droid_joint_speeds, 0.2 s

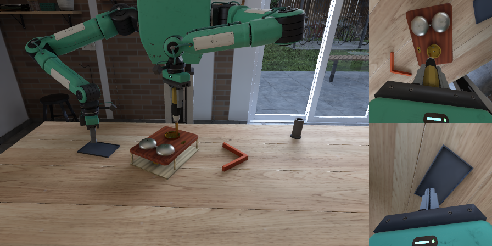R joints 43 66 -79 119 -127 73 120, 410 -341 35, 4 -6 -100, 88 47 1, 2. L joints 89 23 -100 118 83 -81 47, 437 25 218, 1 0 -100, -75 -66 -1, 28. Torso joints 700. Base. Camera 1284 92 537, -90 -4 -43, -4 100 -1

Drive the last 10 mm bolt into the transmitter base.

[0.12, 0.03, -0.14, 0.04, -0.06, -0.03, -0.63, 1.00, 0.01, 0.00, 0.00, 0.00, 0.01, 0.00, 0.00, 1.00, -0.004, 0.000, 0.000, 0.00]
